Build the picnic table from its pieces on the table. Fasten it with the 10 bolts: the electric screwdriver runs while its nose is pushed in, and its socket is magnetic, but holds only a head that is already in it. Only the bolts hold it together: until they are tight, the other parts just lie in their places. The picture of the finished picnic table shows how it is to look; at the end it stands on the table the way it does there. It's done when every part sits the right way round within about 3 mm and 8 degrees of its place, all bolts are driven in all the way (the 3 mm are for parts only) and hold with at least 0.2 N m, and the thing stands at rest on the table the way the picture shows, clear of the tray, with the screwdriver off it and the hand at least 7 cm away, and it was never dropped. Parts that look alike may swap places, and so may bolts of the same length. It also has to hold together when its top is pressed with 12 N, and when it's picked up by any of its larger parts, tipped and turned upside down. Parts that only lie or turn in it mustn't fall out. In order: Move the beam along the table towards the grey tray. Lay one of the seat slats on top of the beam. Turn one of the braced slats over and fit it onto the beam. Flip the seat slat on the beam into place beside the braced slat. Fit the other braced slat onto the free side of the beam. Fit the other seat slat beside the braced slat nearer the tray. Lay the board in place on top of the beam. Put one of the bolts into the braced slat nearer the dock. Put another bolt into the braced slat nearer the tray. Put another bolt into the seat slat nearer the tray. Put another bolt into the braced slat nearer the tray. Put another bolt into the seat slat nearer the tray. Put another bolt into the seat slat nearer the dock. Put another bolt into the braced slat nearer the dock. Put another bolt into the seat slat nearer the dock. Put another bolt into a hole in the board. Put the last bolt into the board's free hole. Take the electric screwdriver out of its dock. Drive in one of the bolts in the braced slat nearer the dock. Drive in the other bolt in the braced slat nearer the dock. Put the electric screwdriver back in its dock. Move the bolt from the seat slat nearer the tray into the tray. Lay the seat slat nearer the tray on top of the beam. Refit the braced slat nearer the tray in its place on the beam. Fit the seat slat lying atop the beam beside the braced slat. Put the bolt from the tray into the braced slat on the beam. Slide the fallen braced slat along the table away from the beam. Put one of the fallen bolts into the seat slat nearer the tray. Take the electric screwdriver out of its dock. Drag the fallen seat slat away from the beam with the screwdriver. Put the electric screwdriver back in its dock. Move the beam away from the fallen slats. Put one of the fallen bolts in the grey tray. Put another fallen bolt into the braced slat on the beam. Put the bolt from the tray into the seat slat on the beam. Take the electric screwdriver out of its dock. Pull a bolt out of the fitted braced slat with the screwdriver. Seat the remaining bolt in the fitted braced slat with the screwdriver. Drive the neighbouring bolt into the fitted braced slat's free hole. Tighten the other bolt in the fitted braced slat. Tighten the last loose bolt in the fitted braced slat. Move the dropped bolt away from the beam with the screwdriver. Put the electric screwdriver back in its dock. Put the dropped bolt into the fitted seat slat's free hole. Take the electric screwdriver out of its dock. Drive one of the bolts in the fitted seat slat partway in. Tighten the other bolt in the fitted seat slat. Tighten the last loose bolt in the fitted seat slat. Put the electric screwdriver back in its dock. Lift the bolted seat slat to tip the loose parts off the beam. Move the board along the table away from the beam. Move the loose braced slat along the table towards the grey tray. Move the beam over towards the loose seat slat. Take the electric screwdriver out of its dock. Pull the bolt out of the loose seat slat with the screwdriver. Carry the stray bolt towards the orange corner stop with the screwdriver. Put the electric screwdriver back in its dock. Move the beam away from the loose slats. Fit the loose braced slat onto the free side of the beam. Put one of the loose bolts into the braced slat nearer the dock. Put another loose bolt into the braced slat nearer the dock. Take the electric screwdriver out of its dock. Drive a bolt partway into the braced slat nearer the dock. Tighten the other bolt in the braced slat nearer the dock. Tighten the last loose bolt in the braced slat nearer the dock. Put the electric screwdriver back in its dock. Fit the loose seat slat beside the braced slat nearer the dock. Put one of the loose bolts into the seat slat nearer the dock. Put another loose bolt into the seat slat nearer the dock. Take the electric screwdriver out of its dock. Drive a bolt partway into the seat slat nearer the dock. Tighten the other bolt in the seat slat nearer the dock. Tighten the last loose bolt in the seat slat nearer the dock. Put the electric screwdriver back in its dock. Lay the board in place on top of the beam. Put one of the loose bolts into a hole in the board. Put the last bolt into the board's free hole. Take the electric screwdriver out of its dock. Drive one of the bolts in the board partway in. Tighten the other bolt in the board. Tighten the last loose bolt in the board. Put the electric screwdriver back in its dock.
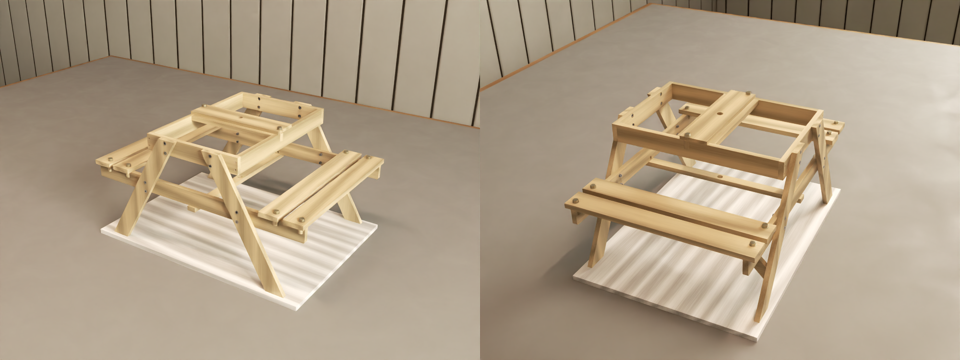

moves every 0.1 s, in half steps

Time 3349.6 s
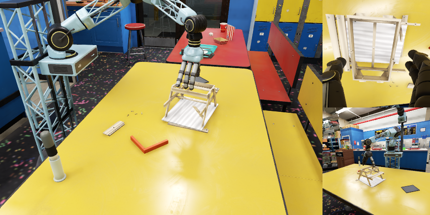C530 R537625555499600500456500410145t500414677i530583679m500583678r470620661e462523636

R443492454500494500500t500510500i500490500m500490500
R428490443502492501500t500509500i500490500m500490500
R420490434502490501500t500507499i500490499m500490499e488468471
R420492430499490502500t500506499i500490499m500489499
R420492432499490502500t500506499i500490500m500489500
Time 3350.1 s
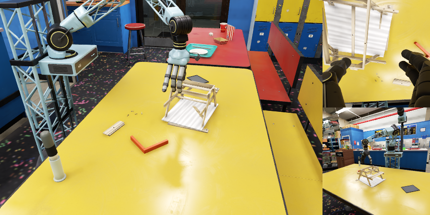C530 R517623538499600501464500407117t500426676i530567678m500566678r470620661e459515630

R419490432502490501500t500507499i500490500m500489500
R418490429502490501500t500508500i500489501m500489501e489474460
R417492431499490502500t500509500i500488500m500489500
R418494433499490502500t500509500i500488500m500489500
R420492434500490500500t500510500i500489500m500488500
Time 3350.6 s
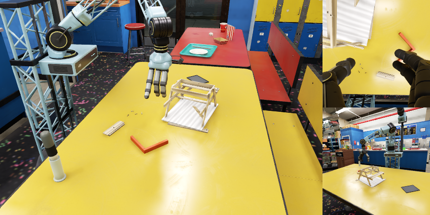C530 R495621519499600501473501404090t500437676i530550678m500550678r470620661e455507618

R420494432500492500500t500510500i500490500m500495500e489482453
R420494434499490502500t500510500i500495500m500495500
R415492434499490502500t500510500i500496500m500496500
R416490432500490500500t500510500
R419490432500490500500t500501500i500499500m500499500e486486445
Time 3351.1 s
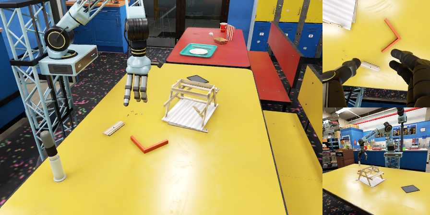C530 R475619503499600502482502402070t500449676i530543678m500543678r470620661e451501604

R421492431499490502500t500506499i500493499m500494499r500503497
R421492431499490502500t500515498i500486498m500487498r500500499
R419492432500490500500t500524495i500481496m500481496r500496503
R419492432500488500500t500502501i500505501m500504501r500507494e482492440
R422494433500488500500r500511490
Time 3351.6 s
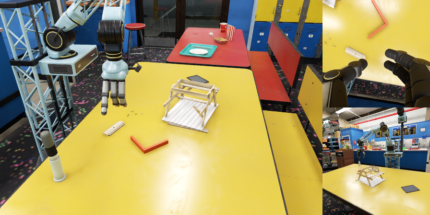C530 R451617483499600502493502400046t500464674i530533677m500533677r470618663e446498587

R422496433498490499500i500513502r500511491
R419494432498490499500r500505496e478498439
R416490432500490500500r500503497
R418490433499488502500t500499500
R417490435497488501500
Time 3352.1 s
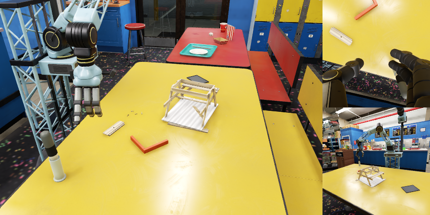C530 R429615464499600501504502400061t500457676i530542678m500541678r470622659e439497569

R419490436498488499500r500503497e471502439
R420490434498490499500
R419490432498490499500
R419490432500488500500
R419492432499488502500e467514435
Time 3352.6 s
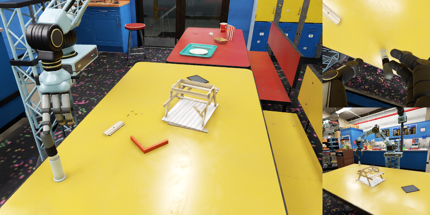C530 R407612446500600501515501401061t500457676i530542678m500541678r470622659e430498551

R422496433497490501500
R435502447498490499500
R449506459498492499500
R470510475
R486510488
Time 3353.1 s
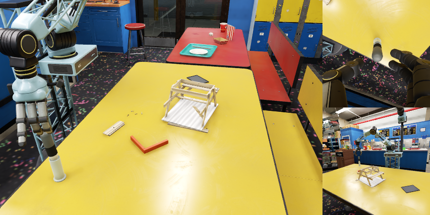C530 R393614434500600501521501402061t500457676i530542678m500541678r470622659e422502538

R495506497
hold
hold
hold
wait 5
R500510500e505508498
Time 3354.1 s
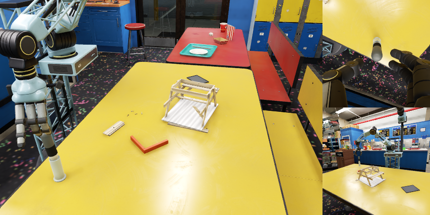C530 R393614434500600500521500402061t500457676i530542678m500541678r470622659e422502537

R500524500499498497500
R499546502500498496500
R497562501499500493500
R497574501500500491500e495524470
R499574502499500493500
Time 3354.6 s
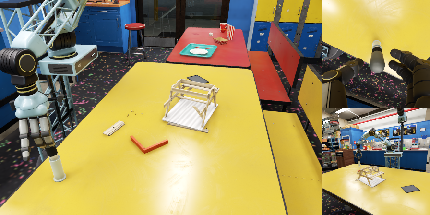C530 R392630434505600501522499402061t500457676i530542678m500541678r470622659e421507532

R500566500500500496500
R500552500500500496500
R500544500
R500536500
R502528501
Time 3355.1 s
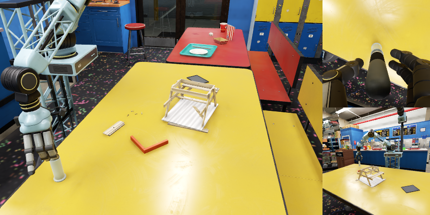C530 R393643434508600501522499403061t500457676i530542678m500541678r470622659e420512526

R499518502
R497508501e507508499
hold
R502500501
hold
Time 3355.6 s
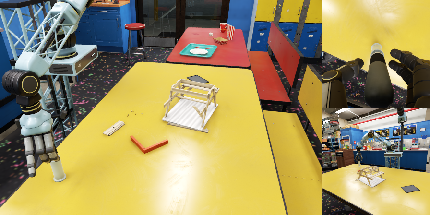C530 R393645434508600501522499402061t500457676i530542678m500541678r470622659e421514525

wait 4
Rt500504500i500497500m500497500r500503497
Rt500505500i500495500m500495500
Rt500506500i500495500m500495500
Rt500506500i500495500m500495500r500503497
Rt500506500i500495500m500495500
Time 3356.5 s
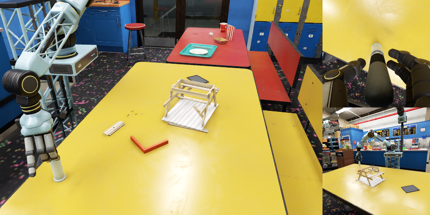C530 R393645434508600501522499402050t500463676i530536678m500536678r470621660e421514525

Rt500506500i500495500m500495500
Rt500506500i500495500m500495500
Rt500506500i500495500m500495500
Rt500506500i500495500m500495500
Rt500506500i500495500m500495500
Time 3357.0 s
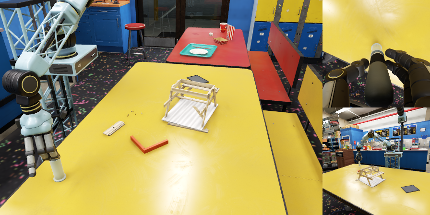C530 R393645434508600501522499402035t500470676i530529678m500529678r470621660e421514525

Rt500506500i500495500m500495500
Rt500506500i500495500m500499500
Rt500506500i500495500
Rt500501499i500495500
Ri500495500
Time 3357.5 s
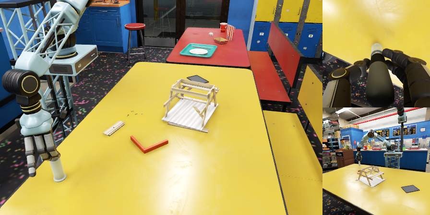C530 R393645434508600501522499402030t500476676i530522678m500528679r470621660e421514525

Ri500495500
Rt500502499i500499499m500498499
Rt500513496i500492497m500490497r500501499
Rt500522491i500485494m500483494r500498502
Rt500527488i500480492m500478492r500494505
Rr500493506
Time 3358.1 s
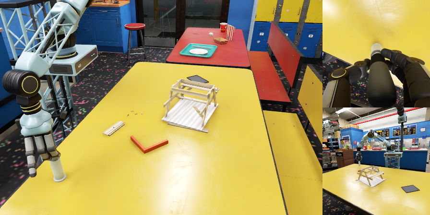C530 R393645434508600501522499402025t500478675i530519677m500527678r470617664e421514525

Rr500492506
Rr500494505
Rr500495504
hold
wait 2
Rr500499500
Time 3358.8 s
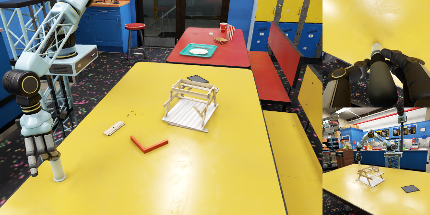C530 R393645434508600501522499402025t500479675i530519677m500527678r470608670e421514525

hold
Rr500498501
Rr500495503
Rr500494503
hold
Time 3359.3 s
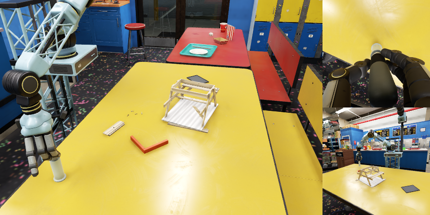C530 R393645434508600501522499402025t500479675i530519677m500527678r470601674e421514525

Rt500524490r500497501
Rr500496502
Rr500495502
Rm500478492
Rr500497501
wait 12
Rt500523490
R500496500
R500490500
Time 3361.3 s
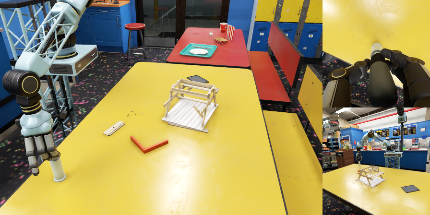C530 R393645434508600501522499402025t500479675i530519677m500527678r470595676e421514525

R500482500
R499470502
R499452502
R501438503
R501428503
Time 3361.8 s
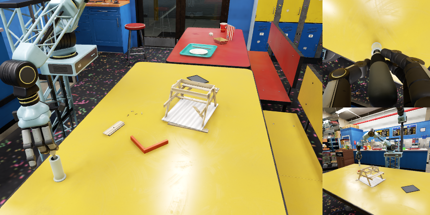C530 R393635434508600500522499402025t500479675i530519677m500527678r470595676e420509529

R499418502e498468529
R505416503
R517424507502500501500
R534440513
R552460521501502503500i500481492
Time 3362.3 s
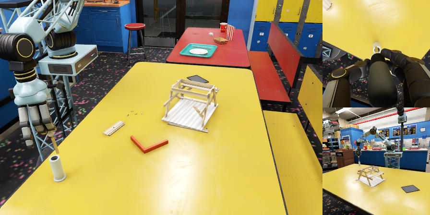C530 R395617435507600501522499402025t500479675i530519677m500527678r470595676e420500538

R572476532
R585488541504502502500e537494549
R589492545
R594492546502502501500
R592492545502502501500e536498551
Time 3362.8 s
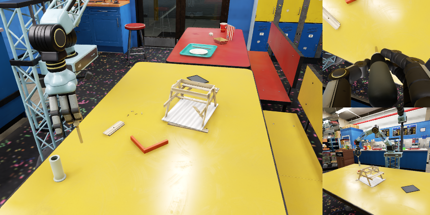C530 R419612446505600502520501402025t500479675i530519677m500527678r470595676e429498551

R587492544
R587496544502500501500
R587496544501502503500
R590496544e535508546
R590496544502502501500
